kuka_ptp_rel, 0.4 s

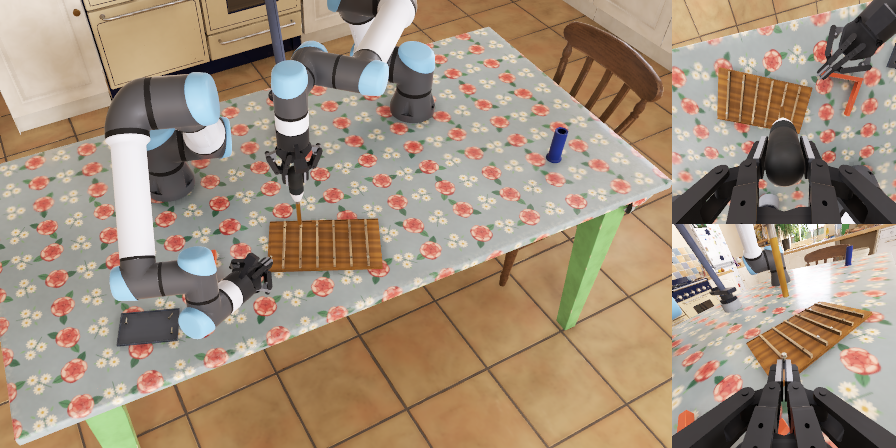R joints -17 39 87 58 56 27, 556 -294 854, -56 76 -31, 83 51 -23, 2. L joints 43 33 55 88 90 31, 495 -172 1062, 0 -1 -100, -20 -98 1, 36. Camera 1603 -565 2151, -62 28 -73, 42 91 -1

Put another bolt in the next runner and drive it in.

R: PTP_REL {A1 5.31, A2 4.65, A3 0.17, A4 -5.73, A5 -6.42, A6 -17.48}
R: GRIP(0.0)
L: PTP_REL {A1 -0.48, A2 2.89, A3 -2.16, A4 1.36, A5 -0.25, A6 3.71}
L: GRIP(27.0)
